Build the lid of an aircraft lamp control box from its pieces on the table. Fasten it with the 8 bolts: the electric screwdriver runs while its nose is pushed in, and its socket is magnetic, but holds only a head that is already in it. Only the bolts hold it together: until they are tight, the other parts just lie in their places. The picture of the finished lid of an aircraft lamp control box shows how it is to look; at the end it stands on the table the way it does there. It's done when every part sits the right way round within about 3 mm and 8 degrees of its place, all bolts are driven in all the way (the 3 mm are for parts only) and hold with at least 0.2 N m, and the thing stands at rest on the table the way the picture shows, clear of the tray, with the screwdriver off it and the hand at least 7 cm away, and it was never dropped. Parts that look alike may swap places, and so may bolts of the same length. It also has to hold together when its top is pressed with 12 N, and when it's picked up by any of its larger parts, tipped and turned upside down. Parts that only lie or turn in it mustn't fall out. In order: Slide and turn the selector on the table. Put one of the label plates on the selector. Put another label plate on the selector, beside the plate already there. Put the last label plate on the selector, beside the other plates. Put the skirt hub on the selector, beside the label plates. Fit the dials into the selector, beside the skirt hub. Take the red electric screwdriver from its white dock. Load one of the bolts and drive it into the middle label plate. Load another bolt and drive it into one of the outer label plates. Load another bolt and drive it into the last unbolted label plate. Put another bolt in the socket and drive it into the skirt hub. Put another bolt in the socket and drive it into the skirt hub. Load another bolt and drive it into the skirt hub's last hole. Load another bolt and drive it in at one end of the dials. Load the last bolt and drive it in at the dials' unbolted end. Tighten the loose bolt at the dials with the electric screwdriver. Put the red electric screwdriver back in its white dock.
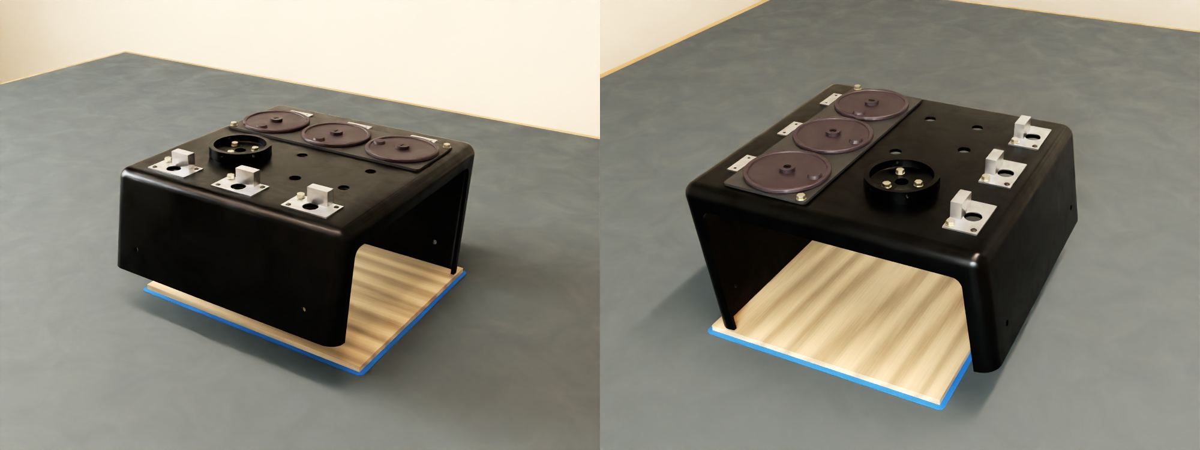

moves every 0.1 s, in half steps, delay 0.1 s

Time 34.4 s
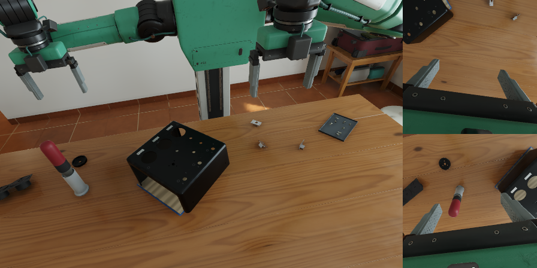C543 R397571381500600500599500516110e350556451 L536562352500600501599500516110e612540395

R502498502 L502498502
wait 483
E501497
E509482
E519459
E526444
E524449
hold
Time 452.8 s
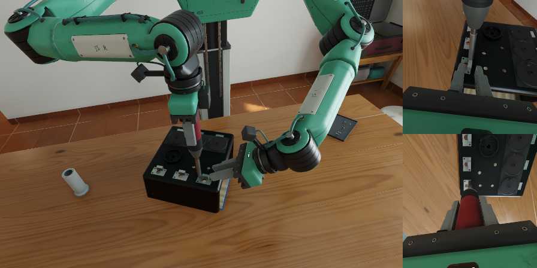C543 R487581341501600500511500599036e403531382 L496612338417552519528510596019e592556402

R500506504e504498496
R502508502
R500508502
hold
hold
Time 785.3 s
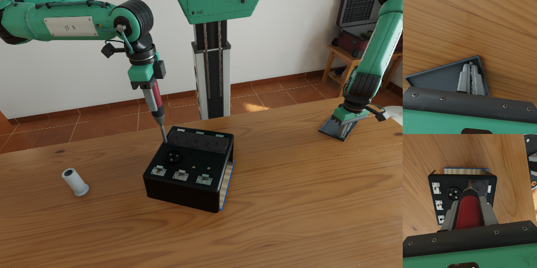C543 R460582377501600500511500599036e371527407 L621651404500600500404500471002e663543468

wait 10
R500496502 L500496502
R502492502 L500488502
R502482502 L490474498498504504500
R502472502 L476460492498510510500
R514466498 L450456482496524520500
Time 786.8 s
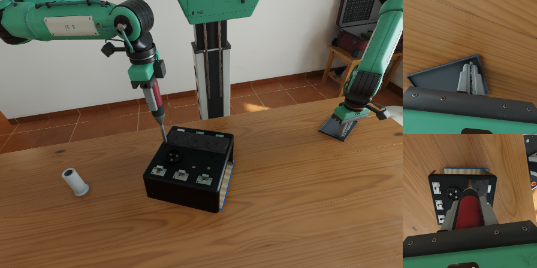C543 R460581376500600500511500599036e372527407 L620649403499600499404499472002e664542469

R532464494 L420464469492538532500
R554470487 L398472459486546540500
R570480481 L394472455482548542500
R578488481e571510435 L394470455478548542500
R580488483 L396466453474546540500
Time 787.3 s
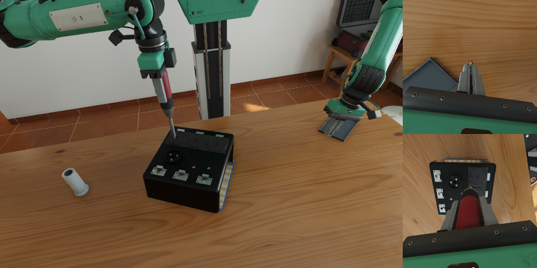C543 R470574374501600500511500599036e380528397 L600640395471596495404472506002e663543465

R580486483 L398466455470544540500
R582486485 L398466457466542540500
R584488483 L396468457464540540500e470542472
R580490479 L396468457462538538500
R578490479 L396466457458534538500
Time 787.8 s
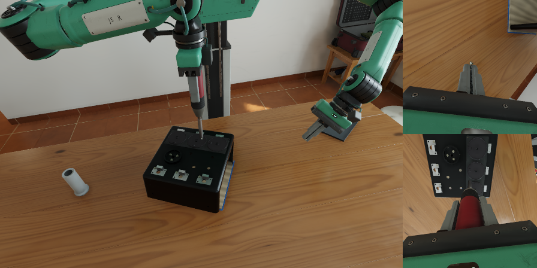C543 R492572368501600500511500599036e400530383 L573632383437577490430450551002e657551458

R576488481 L396464459454532538500
R576488485 L400466459452528536500
R578490483 L402466457450526536500
R572492485e572492477 L404466455448522536500
R560492487 L404464455448520536500
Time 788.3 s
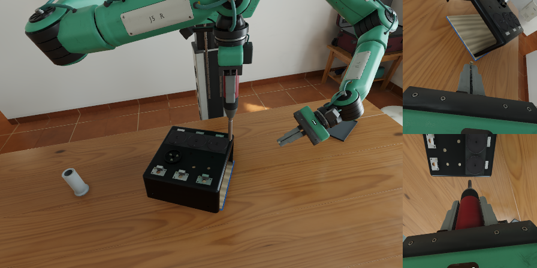C543 R513570363501600500511500599036e421531374 L547623371413546486465461585002e643568454

R542492492 L408462459448514534500
R526492494 L414464465452510532500
R512492498 L432472475460506524500
L452480484472502516500
R500496502 L474488490484500508500
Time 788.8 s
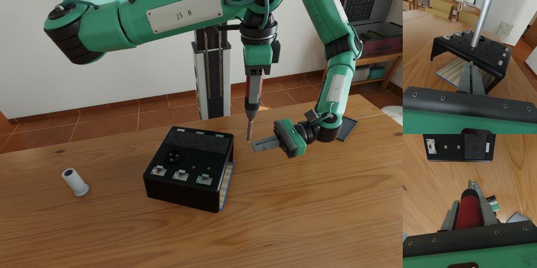C543 R523570360501600500511500599036e432529371 L525615361402513485484494599002e621586450

L490494498494500504500
hold
hold
L500498502
hold
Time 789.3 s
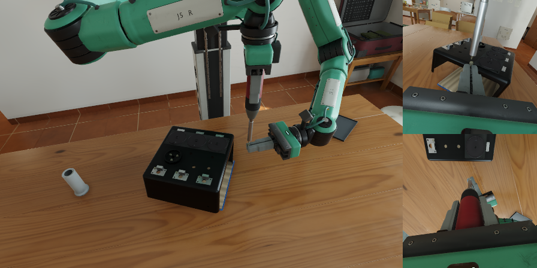C543 R523570360501600500511500599036e432529371 L522613360402508484484500599002e616588450

hold
hold
hold
hold
hold
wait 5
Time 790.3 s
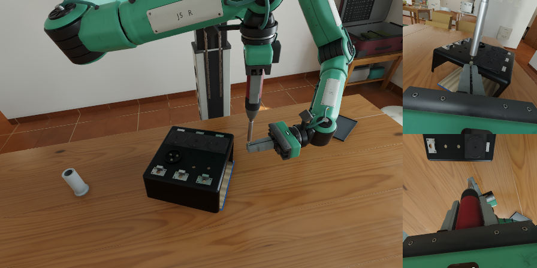C543 R523570360501600500511500599036e432529371 L522613360402508484484500599002e616588450

hold
hold
hold
hold
hold
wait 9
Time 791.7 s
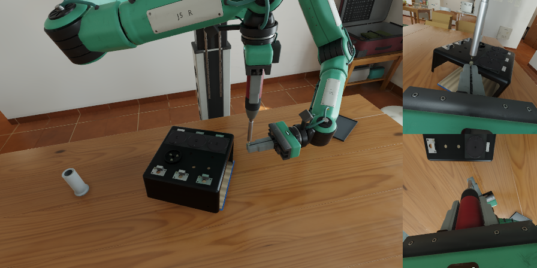C543 R523570360501600500511500599036e432529371 L522613360402508484484500599002e617588450

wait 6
L500498502
R500500502
R498504502
R498510504
R498510504
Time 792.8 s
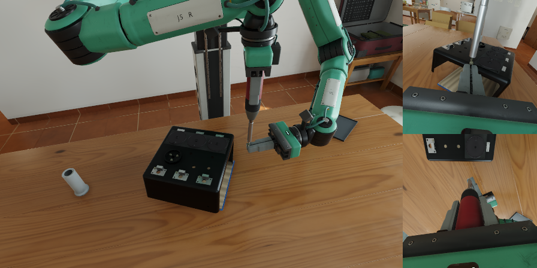C543 R523571360501600500511500599036e432530371 L522613360402508484484500599002e617588450

R498508504
R498508502
R498510502
R498512502
R498514504
